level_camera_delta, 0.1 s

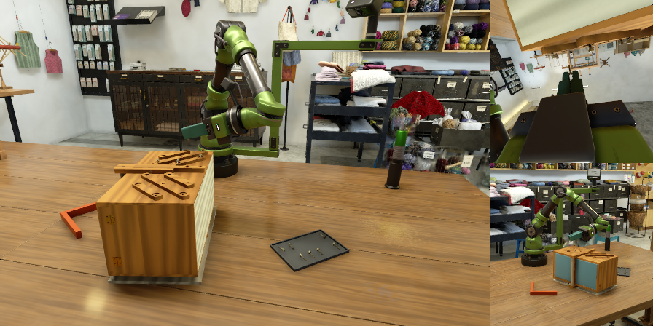R -140 171 731, -90 28 33, -34 -1 -94, 6. Camera 400, 0 33 95, 100 -1 0

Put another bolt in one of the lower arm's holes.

R489513507503501503494
